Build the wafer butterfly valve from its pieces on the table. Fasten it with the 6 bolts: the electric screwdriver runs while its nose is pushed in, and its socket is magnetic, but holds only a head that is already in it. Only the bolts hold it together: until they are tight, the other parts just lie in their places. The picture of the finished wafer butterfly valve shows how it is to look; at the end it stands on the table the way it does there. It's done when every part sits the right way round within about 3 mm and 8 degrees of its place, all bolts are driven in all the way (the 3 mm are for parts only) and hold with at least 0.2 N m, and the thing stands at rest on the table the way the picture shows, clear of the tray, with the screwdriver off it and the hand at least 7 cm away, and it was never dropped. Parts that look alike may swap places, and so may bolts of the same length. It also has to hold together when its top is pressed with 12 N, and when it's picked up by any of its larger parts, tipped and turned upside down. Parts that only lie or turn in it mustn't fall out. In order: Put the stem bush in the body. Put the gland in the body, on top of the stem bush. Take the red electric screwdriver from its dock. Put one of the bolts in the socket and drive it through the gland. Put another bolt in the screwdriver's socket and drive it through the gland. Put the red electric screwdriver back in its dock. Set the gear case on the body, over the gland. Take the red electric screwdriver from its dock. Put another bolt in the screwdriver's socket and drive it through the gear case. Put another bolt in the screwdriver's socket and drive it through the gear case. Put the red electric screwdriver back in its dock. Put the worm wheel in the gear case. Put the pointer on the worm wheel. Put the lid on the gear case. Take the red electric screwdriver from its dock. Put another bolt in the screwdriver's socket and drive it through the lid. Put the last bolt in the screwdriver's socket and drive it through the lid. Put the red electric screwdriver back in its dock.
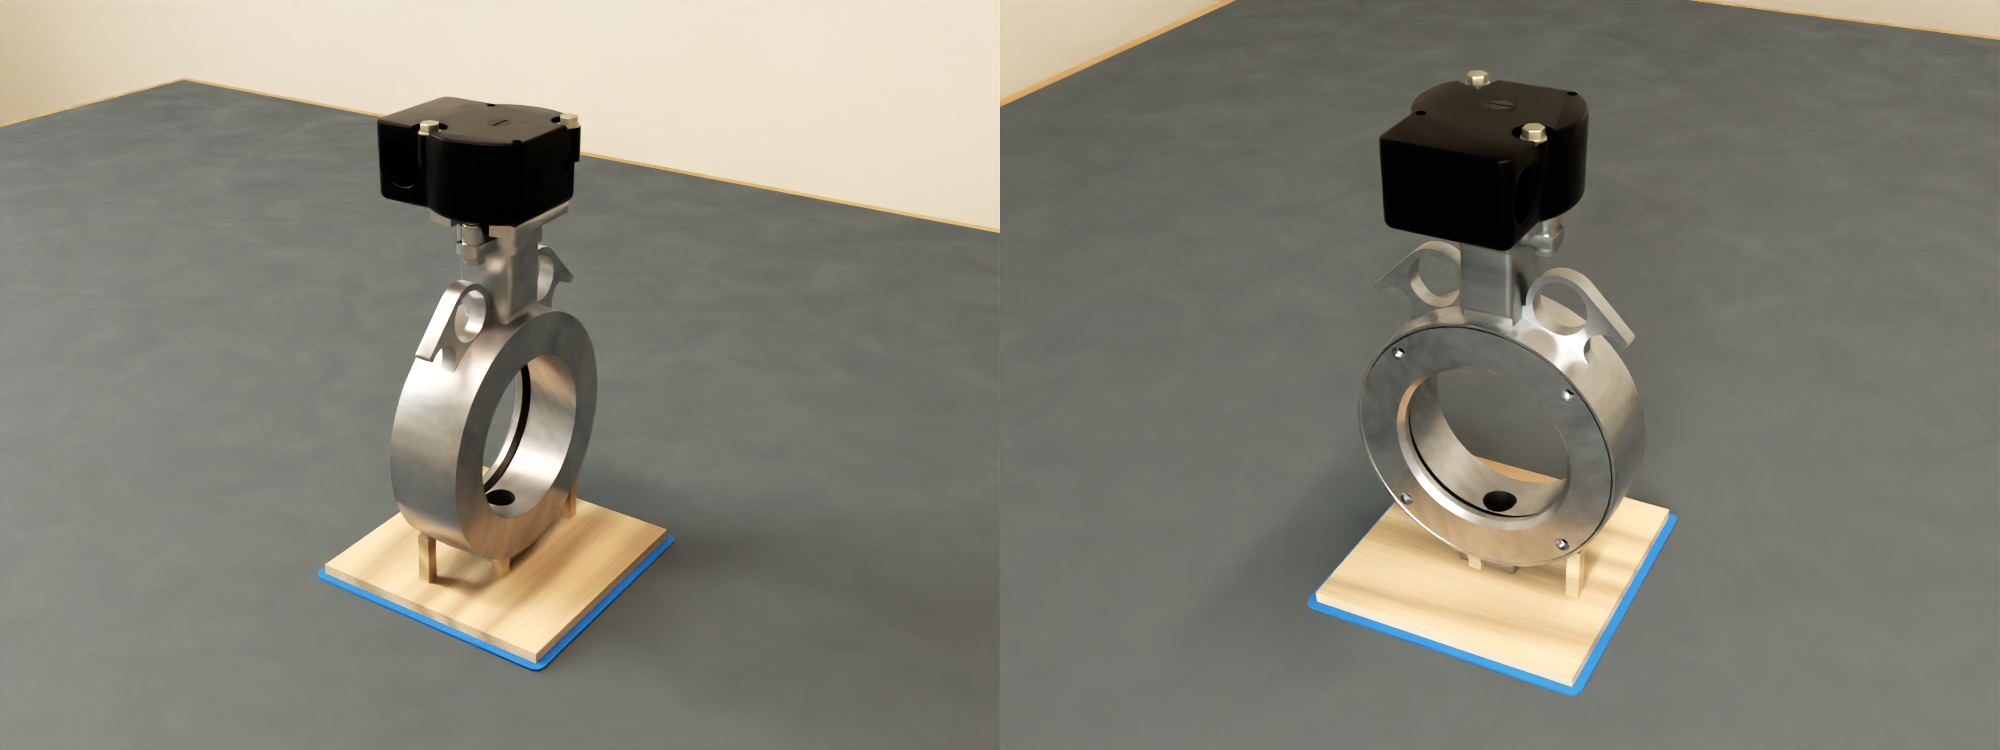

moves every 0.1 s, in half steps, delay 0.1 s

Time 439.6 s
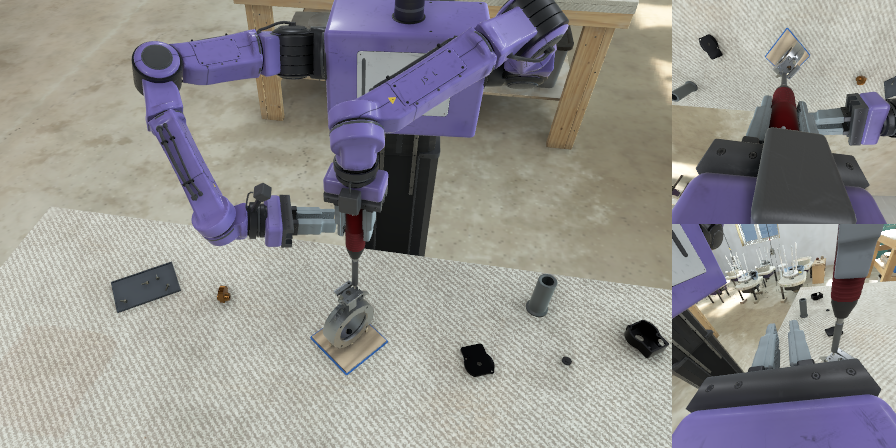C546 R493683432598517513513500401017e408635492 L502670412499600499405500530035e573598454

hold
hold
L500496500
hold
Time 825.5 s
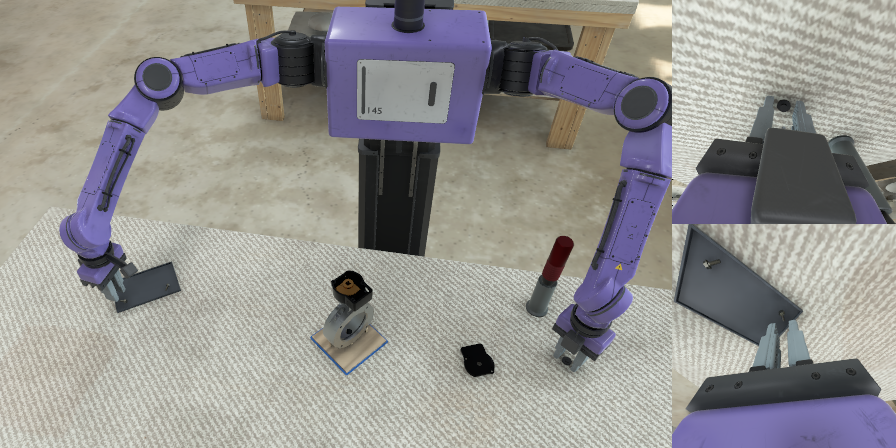C546 R366745438495600502469501405015e404647501 L612751393499600500437500578030e631633445

hold
L500500500500500500471
hold
hold
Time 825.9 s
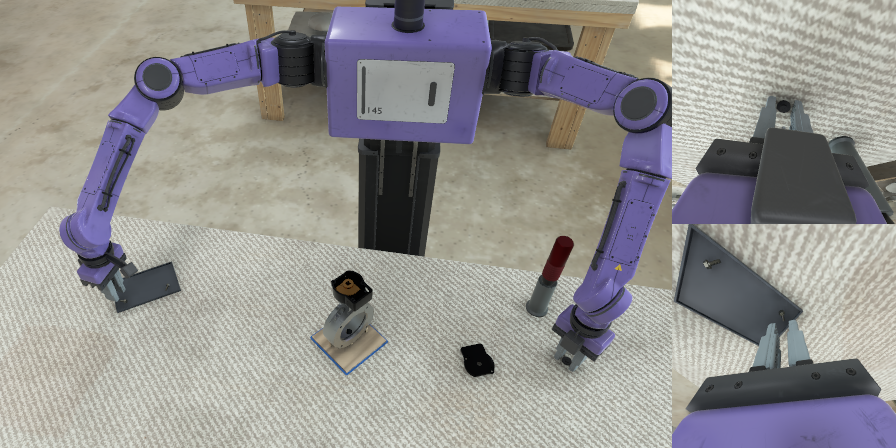C546 R366745438495600502469501405015e404647501 L612751393499600499437500578018e631634445

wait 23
L500494500
L500486500
L499470502
L497454503500502500500
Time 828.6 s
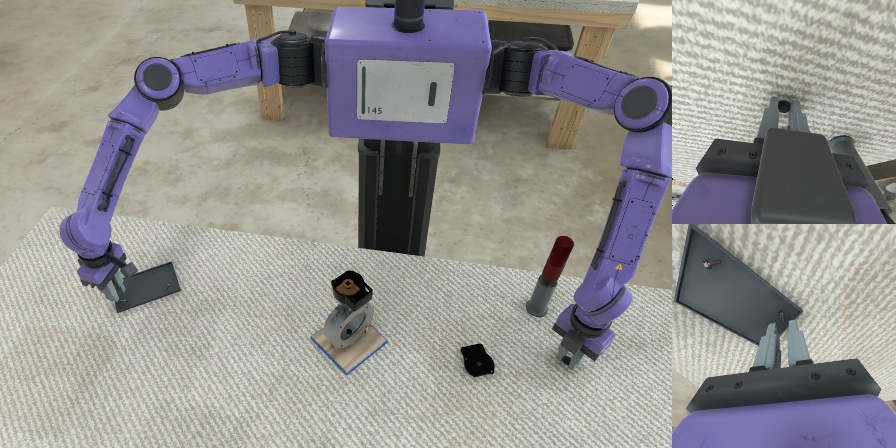C546 R366745438495600502469501405015e404647501 L612750393499600499437500578018e631633445

L486438504500510500500
L472426505500520500500
L445422509500534500500e501454517
L420422513500550500500
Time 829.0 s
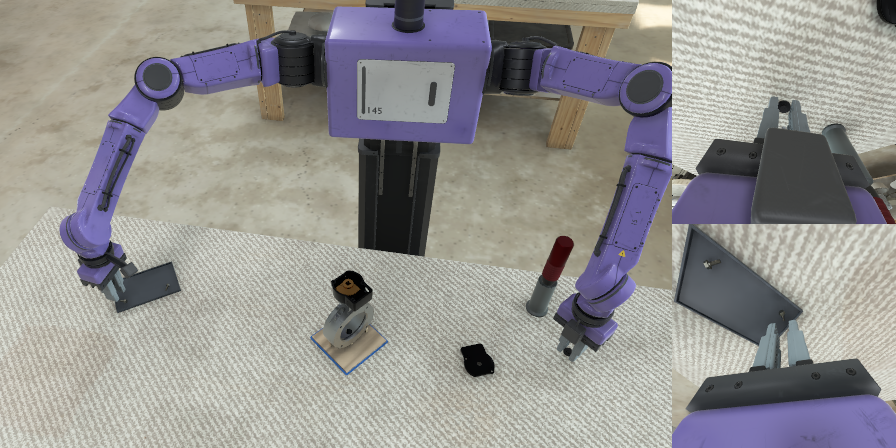C546 R366745438495600502469501405015e404647501 L609741393499600499442500581018e632628447

L396428517500562500500
L382432518500572500500
L374434518500576500500
L368434519500580500500e461474490
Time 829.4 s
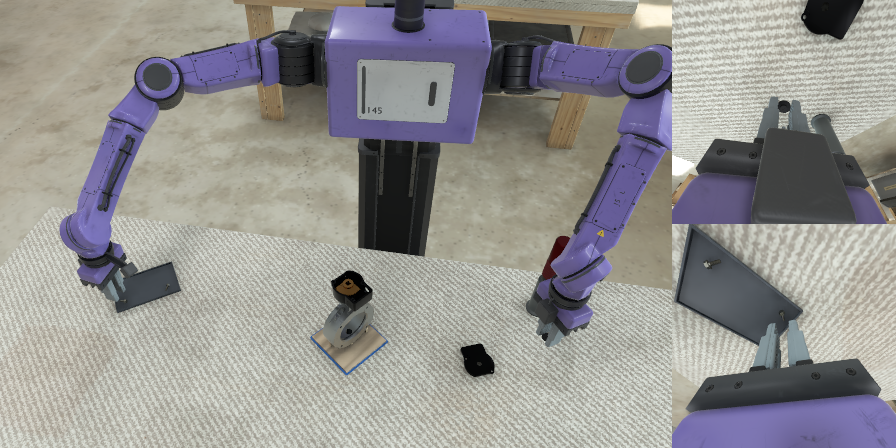C546 R366745438495600502469501405015e404647501 L593729396499600499474501597018e628620448

L367430518502580501500
L365428519502580501500
L367428520502580501500
L370430523500580500500e451484487
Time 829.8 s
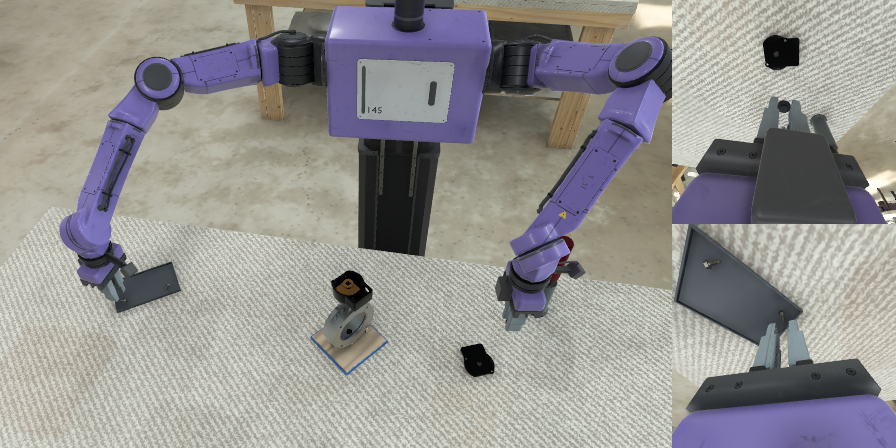C546 R366745438495600502469501405015e404647500 L575720397499600500510500600018e623617447

L371432521500580500500
L374436521500578500500
L374436518502578501500
L374438521502578501500
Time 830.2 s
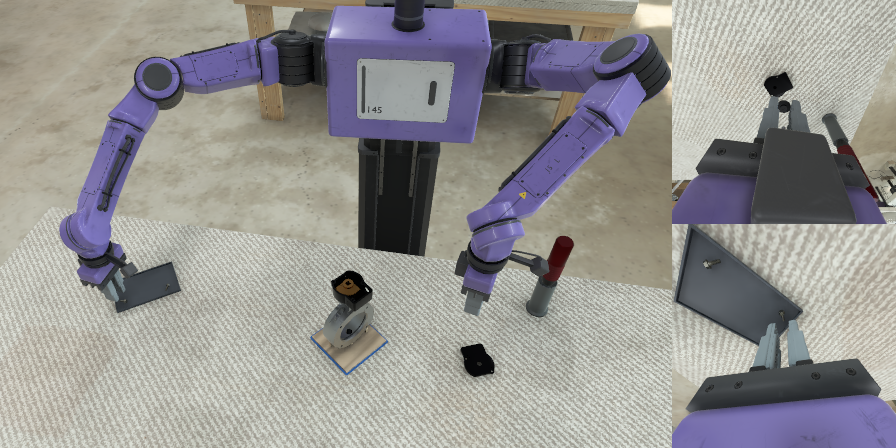C546 R366745438495600502469501405015e404647500 L556710400499600500549500587018e616615445

L373436523499578502500e435500487
L371438524499578502500
L373446526499576502500
L373454523500574500500
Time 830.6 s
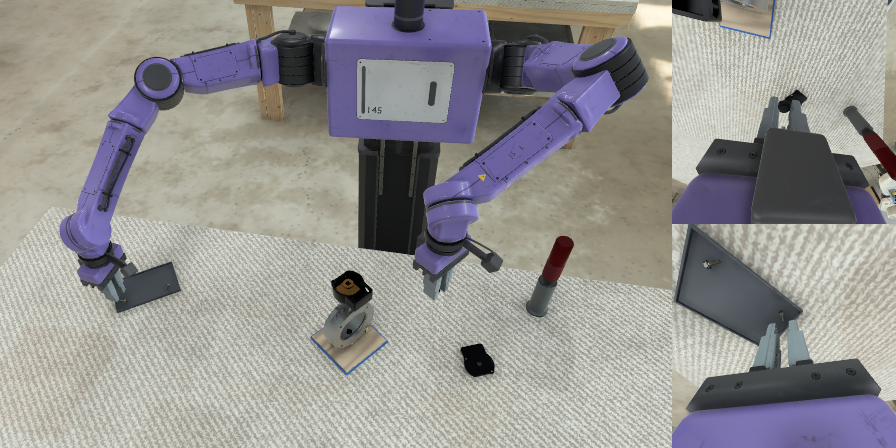C546 R366745438495600502469501405015e404647500 L538701403499600500579501562018e606614443

L377466521500572500500
L381478519502568501500
L388488520500562503500e421532488
L395494518500558503500
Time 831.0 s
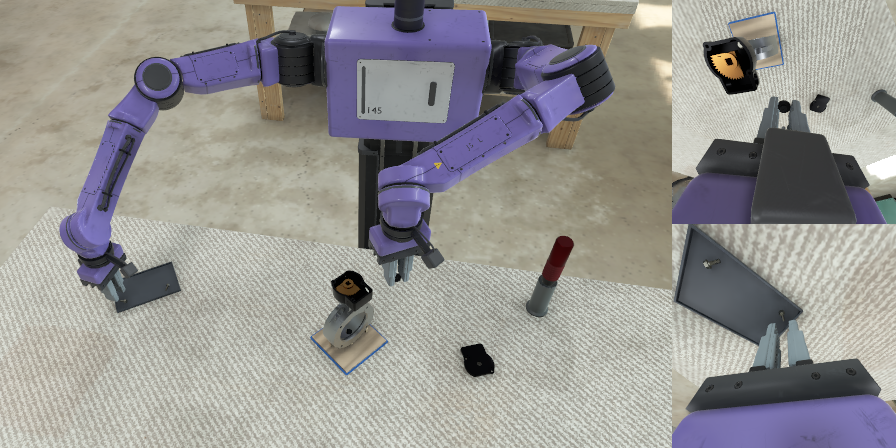C546 R366745438495600502469501405015e404647501 L519696406500600501596500529018e593616441

L405498516499552502500
L415500514499548502500
L430502511499538502500
L445500509499528502500
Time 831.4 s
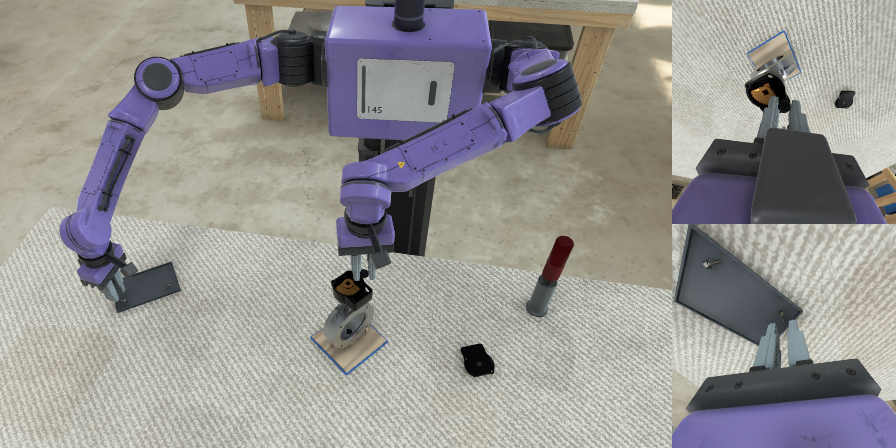C546 R366745438495600502469501405015e404647500 L505695408499600501600501502018e582621440

L465500504499518502500
hold
hold
hold
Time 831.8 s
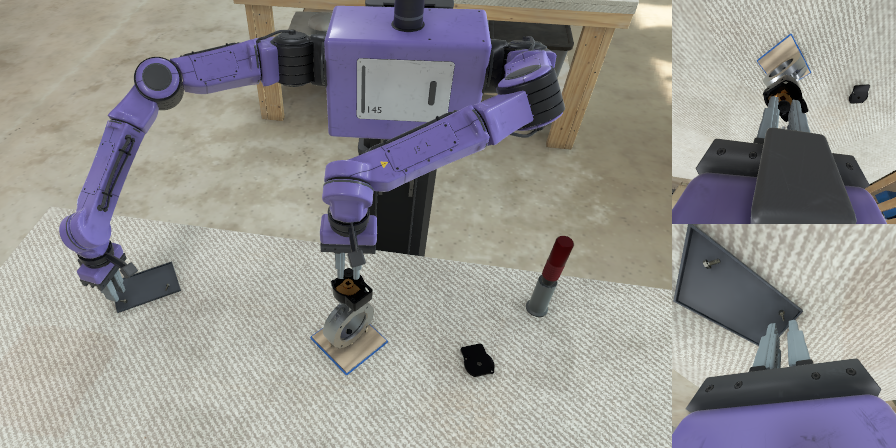C546 R366745438495600502469501405015e404647500 L499695409499600501600501492018e576623441

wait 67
L501502498
L501504498501500498500
L500510497
L500514497
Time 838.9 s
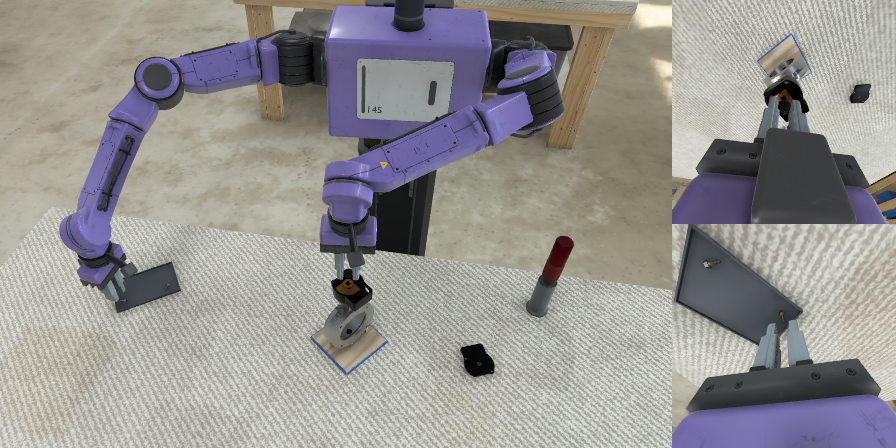C546 R366745438495600502469501405015e404647500 L499696409499600501600501492018e575624441

L500518497503500500500
L500520497
L500520500
L500518500
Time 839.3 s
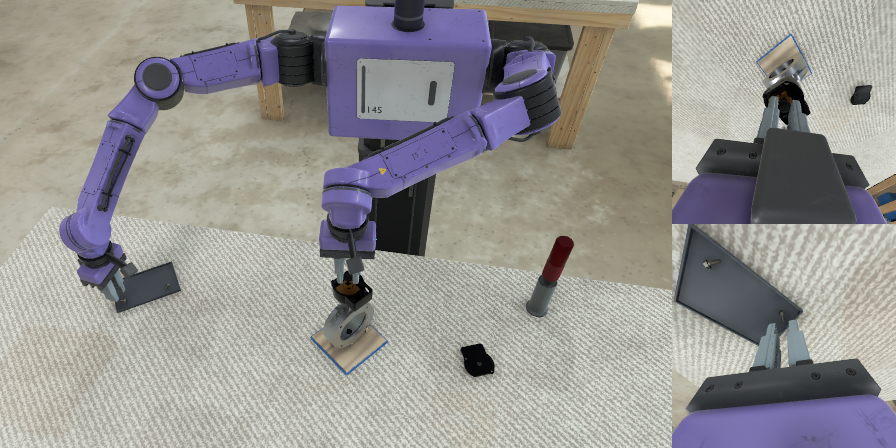C546 R366745438495600502469501405015e404647500 L499698408499600502600501492018e574626440

L500514500
L500510500
hold
hold
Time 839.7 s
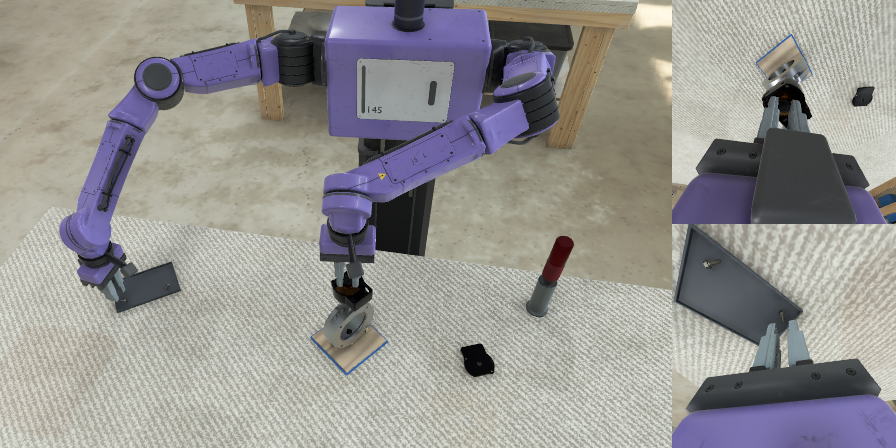C546 R366745438495600502469501405015e404647500 L499700408499600502600501492018e574626440

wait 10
L503504500
hold
L503506500
hold
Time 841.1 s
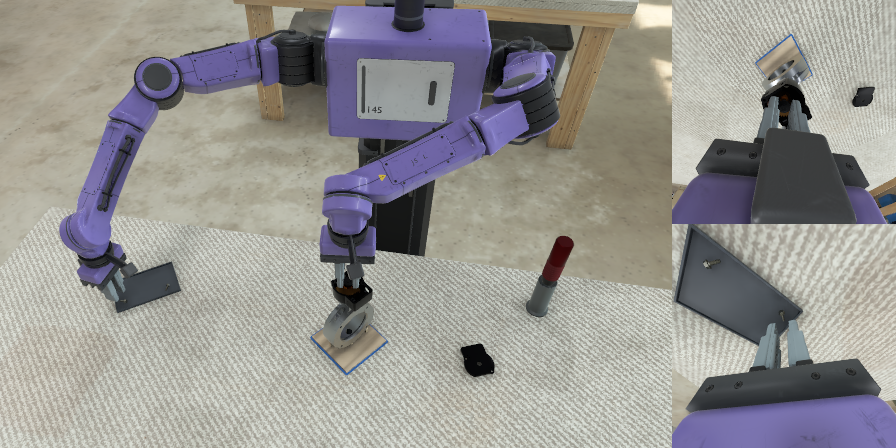C546 R366745438495600502469501405015e404647500 L499701408499600502600501492018e574627440

L500506500
L500506500
L500508500
R500500500
L500500500
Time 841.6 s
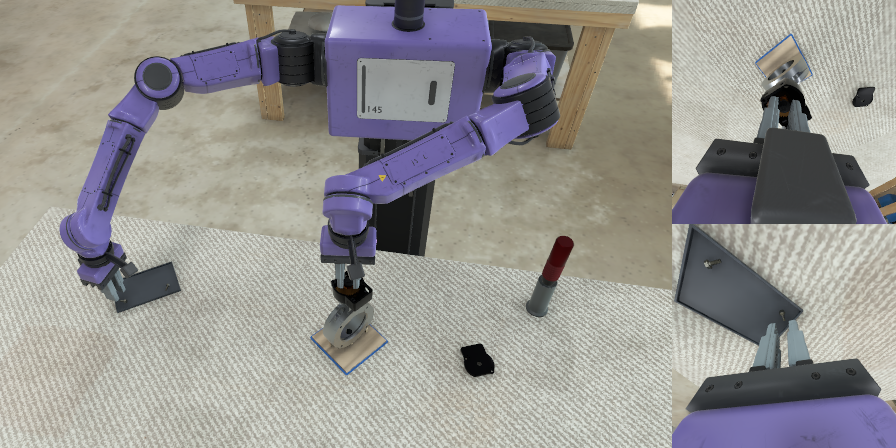C546 R366745439495600502469501405015e404647500 L499701408499600502600501492018e574627440

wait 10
L500502500
hold
L498502499
hold
L496502499
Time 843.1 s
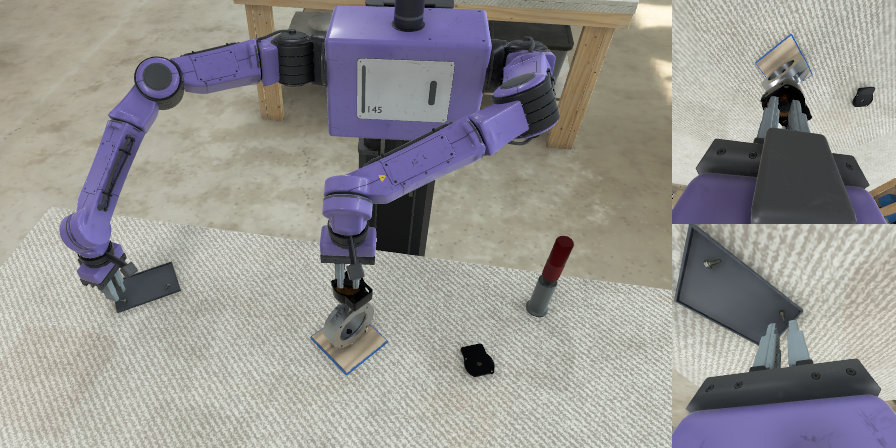C546 R366745439495600502469501405015e404647500 L499701408499600502600501492018e574627440

hold
hold
hold
hold
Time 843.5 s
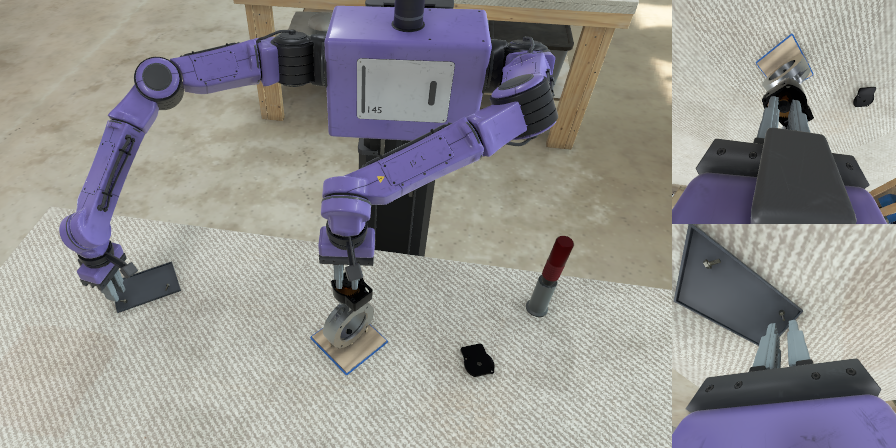C546 R366745438495600502469501405015e404647500 L499701408499600502600501492018e574627440

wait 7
L502500501
L502502501
L504504501
L503504500
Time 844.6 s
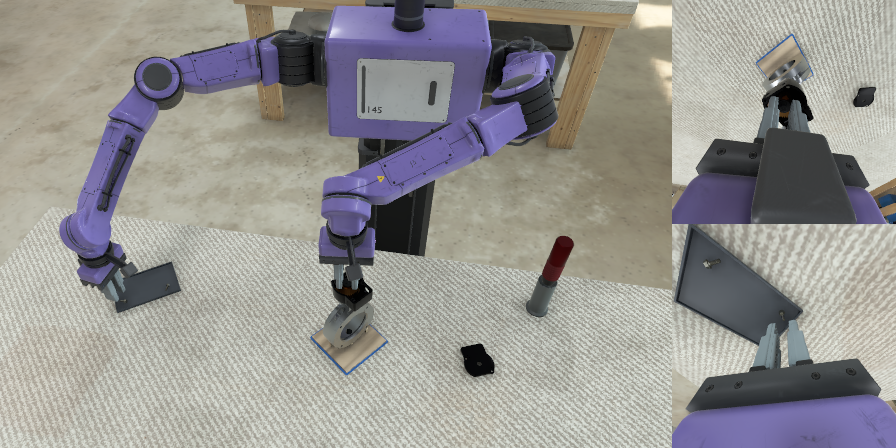C546 R366745438495600502469501405015e404647500 L499701408499600502600501492018e574627440

L503504500
L500504500
L500506500
hold
hold
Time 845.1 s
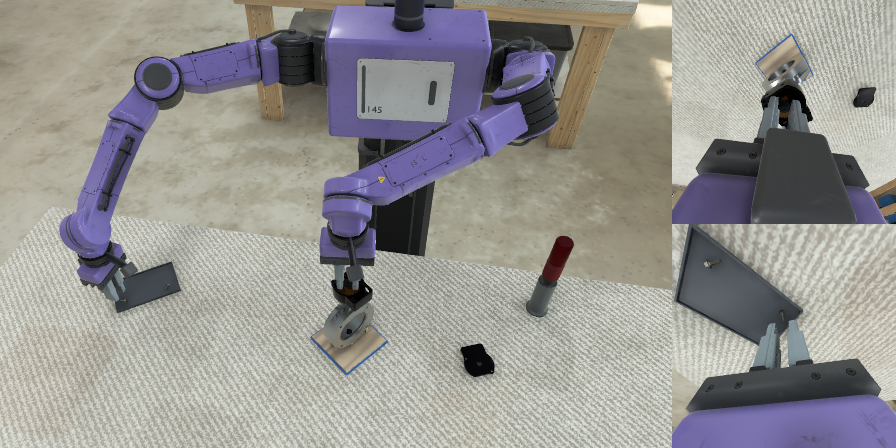C546 R366745439495600502469501405015e404647500 L499702408499600502600501492018e574627440

L500500500
hold
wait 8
L500500500500500500515
L500500500500500500508
